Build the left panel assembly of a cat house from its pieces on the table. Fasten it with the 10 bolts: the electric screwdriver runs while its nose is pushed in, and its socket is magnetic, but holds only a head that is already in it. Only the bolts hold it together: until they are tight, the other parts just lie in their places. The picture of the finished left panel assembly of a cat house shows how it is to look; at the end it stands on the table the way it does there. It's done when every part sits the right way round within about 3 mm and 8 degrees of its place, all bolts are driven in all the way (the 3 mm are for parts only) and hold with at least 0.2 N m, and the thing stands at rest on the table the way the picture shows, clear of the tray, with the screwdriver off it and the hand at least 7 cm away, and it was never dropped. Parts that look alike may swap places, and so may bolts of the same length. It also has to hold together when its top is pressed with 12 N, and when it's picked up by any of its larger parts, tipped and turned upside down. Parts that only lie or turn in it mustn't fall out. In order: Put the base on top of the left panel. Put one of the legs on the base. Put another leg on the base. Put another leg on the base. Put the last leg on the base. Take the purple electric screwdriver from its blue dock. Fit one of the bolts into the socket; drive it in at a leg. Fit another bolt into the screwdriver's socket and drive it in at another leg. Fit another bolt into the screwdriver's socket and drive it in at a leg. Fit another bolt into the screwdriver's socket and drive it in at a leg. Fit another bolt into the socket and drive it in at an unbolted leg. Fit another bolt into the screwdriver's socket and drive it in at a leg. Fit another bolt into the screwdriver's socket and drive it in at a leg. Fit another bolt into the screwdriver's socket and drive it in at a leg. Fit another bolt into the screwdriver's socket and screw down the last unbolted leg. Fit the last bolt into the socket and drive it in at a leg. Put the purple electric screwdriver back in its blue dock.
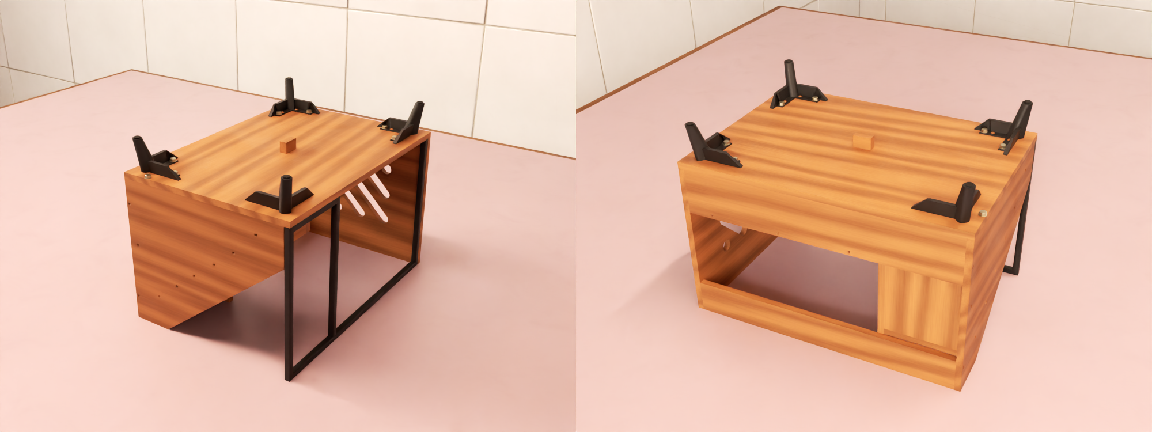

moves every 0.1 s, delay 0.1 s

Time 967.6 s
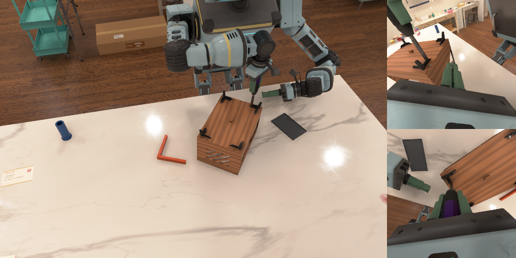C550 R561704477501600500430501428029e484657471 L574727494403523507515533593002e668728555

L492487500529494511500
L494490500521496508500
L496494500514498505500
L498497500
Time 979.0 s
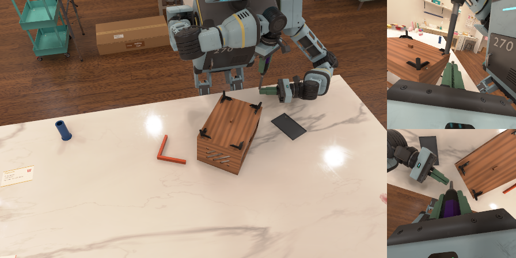C550 R571689493501600500431501428029e497647475 L572722494400507507507500600002e667730555

R503504505
hold
R500501500
hold
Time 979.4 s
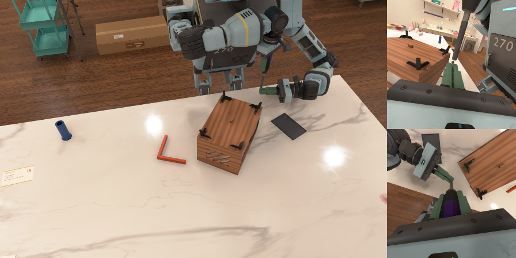C550 R572690495501600500430501428029e498648475 L572722494400507507507500600002e667730555

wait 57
R500500500
R500501500
R499502500
R499504500
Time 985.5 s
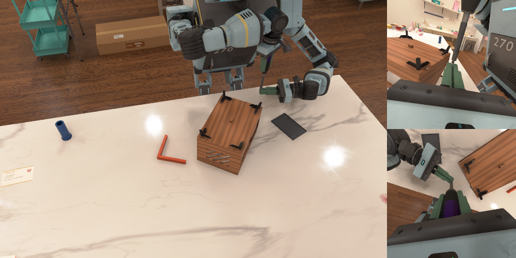C550 R572691494501600500430501428029e498648475 L572722494400507507507500600002e667730556

R500505500
R501505500
R501506500
R500507500 L500498500500500501508
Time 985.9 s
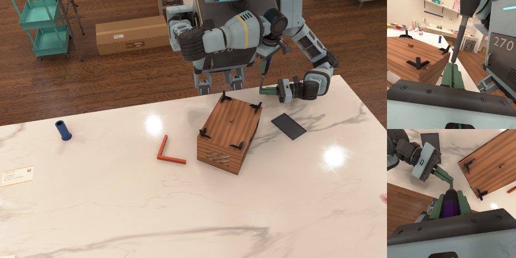C550 R572692494501600500430501428029e498649475 L572722494401508507507500600003e667730556

R499506500
R499505500
hold
hold
